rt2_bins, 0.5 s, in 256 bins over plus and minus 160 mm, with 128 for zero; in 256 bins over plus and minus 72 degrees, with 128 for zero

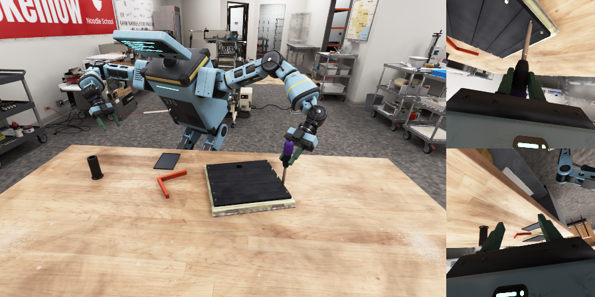R 438 -180 114, 0 62 -79, -100 0 0, 70. L 307 750 159, 74 -20 -64, 26 96 0, 29. Base. Camera 1051 961 594, -73 -49 -47, -56 83 1

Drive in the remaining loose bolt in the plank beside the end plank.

0 128 128 128 128 128 128 93 128 128 127 128 128 128 255 128 128 128
